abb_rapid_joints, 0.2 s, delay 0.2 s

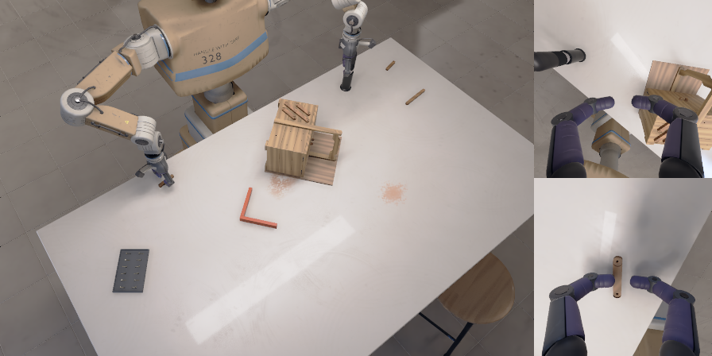R joints 104 71 -128 126 -66 -13 -49, 255 -405 767, 0 0 -100, -98 -18 0, 19, tips 0 -19 128, 0 17 127. L joints 142 37 -130 105 -75 34 -70, 385 325 1008, 1 0 -100, 78 -63 0, 22, tips 0 19 130, 0 -19 131. Torso joints 439. Base. Camera 1191 -621 2135, -44 33 -84, 59 81 0
T_ROB_R: MoveAbsJ [103.6,71.4,-127.7,126.5,-65.9,-12.5,-49.3], vmax, fine, tool0;
T_ROB_R: g_MoveTo 18.9;
T_ROB_R: Set_thumb [0.0,-18.7,127.5];
T_ROB_R: Set_index [0.0,16.8,127.2];
T_ROB_L: MoveAbsJ [142.0,37.3,-129.5,104.9,-74.8,34.2,-70.1], vmax, fine, tool0;
T_ROB_L: g_MoveTo 21.8;
T_ROB_L: Set_thumb [0.0,19.5,129.8];
T_ROB_L: Set_index [0.0,-18.9,130.5];
Set_torso [439.5];
Set_base [0.0,0.0,0.0];

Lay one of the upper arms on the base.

T_ROB_R: MoveAbsJ [104.0,71.9,-126.4,124.4,-66.8,-10.9,-51.3], vmax, fine, tool0;
T_ROB_R: g_MoveTo 25.7;
T_ROB_R: Set_thumb [0.0,-21.8,130.3];
T_ROB_R: Set_index [0.0,21.0,130.3];
T_ROB_L: MoveAbsJ [142.5,37.2,-129.5,104.6,-75.2,34.8,-70.4], vmax, fine, tool0;
T_ROB_L: Set_thumb [0.0,19.7,129.8];
T_ROB_L: Set_index [0.0,-19.0,130.5];
Set_torso [435.9];
